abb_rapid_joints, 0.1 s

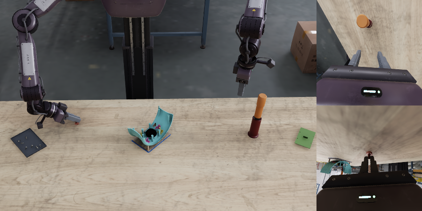R joints 52 48 -110 56 -41 52 -21, 351 -272 25, -25 73 -64, -87 -46 -18, 6. L joints 110 70 -126 94 -77 6 0, 432 440 266, -7 3 -100, 92 -38 -7, 50. Torso joints 864. Base. Camera 1567 87 1176, -75 1 -66, 1 100 0
T_ROB_R: MoveAbsJ [51.6,47.5,-109.6,56.0,-41.0,52.5,-20.9], vmax, fine, tool0;
T_ROB_R: g_MoveTo 6.1;
T_ROB_L: MoveAbsJ [110.3,70.3,-126.3,93.9,-76.6,5.5,-0.3], vmax, fine, tool0;
T_ROB_L: g_MoveTo 49.9;
Set_torso [863.8];
Set_base [0.0,0.0,0.0];

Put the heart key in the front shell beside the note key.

T_ROB_R: MoveAbsJ [51.6,47.4,-109.6,55.9,-41.0,52.4,-20.8], vmax, fine, tool0;
T_ROB_R: g_MoveTo 0.0;
T_ROB_L: MoveAbsJ [109.8,74.2,-125.2,87.7,-76.2,6.0,1.7], vmax, fine, tool0;
T_ROB_L: g_MoveTo 52.9;
